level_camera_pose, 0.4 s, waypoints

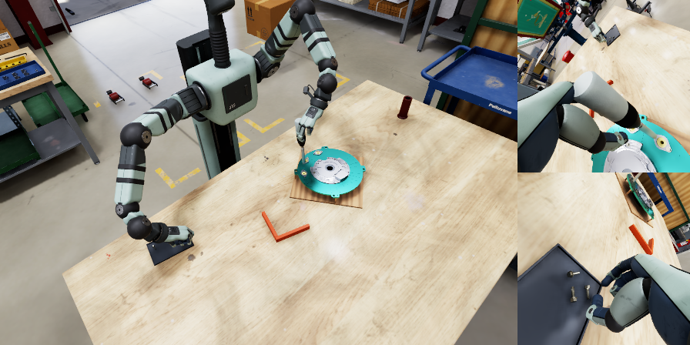R -332 959 596, 0 100 0, 91 0 41, 7, tips 14 25 91, 15 54 92, 6 36 62, -8 34 55. L 122 787 939, -3 100 -1, 64 3 77, 38, tips 14 -13 105, 20 -64 106, 5 -63 106, -9 -36 47. Base. Camera 983, -5 72 69, 100 7 0
R417740399500600500591500541007t500500500i500500500m500500500r500500500 L531697485497600499564503577038t500500500i500500500m500500500r500500500 B500500500

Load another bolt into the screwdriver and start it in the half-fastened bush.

R417740399499600501592500540007i500501500m500500499 L531697485497600501564501577034t498498500i500503500m500502500r500502509
